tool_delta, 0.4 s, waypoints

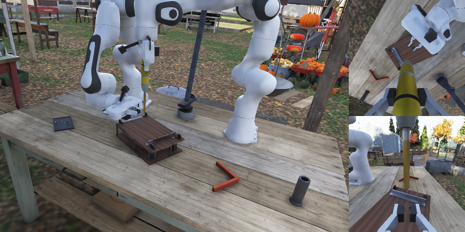R -135 468 994, 89 1 -45, -45 0 -89, 8. L -99 250 977, 1 100 -1, -25 1 97, 34. Camera 648, 3 43 90, 100 -8 0

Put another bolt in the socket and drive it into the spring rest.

R493509422503450489501 L491498503500500500466
